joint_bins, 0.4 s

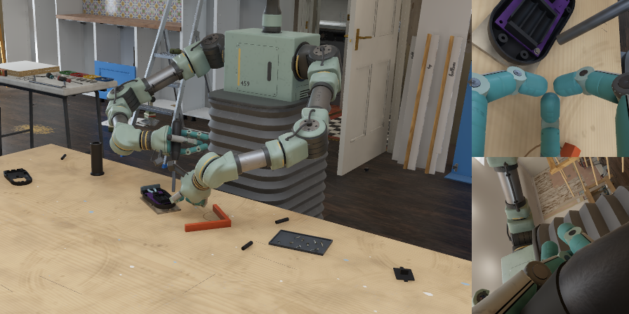R joints 56 38 -80 90 -43 82 -67, 369 -18 186, -50 86 4, -75 -42 -50, 24, tips 0 27 134, 11 11 154, -15 8 155. L joints 63 26 -83 69 -79 81 -129, 479 11 45, -36 -72 -59, -50 -39 78, 8, tips 0 12 133, 10 -6 133, -10 -6 133. Torso joints 351. Base. Camera 1780 1125 689, -78 -56 -29, -59 81 3

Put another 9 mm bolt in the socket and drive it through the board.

128 128 128 128 128 128 128 51 128 128 128 133 131 129 128 128 128 147 150 116 142 116 141 158 14 128 128 128 128 128 128 128 128 128 128 128 128 128
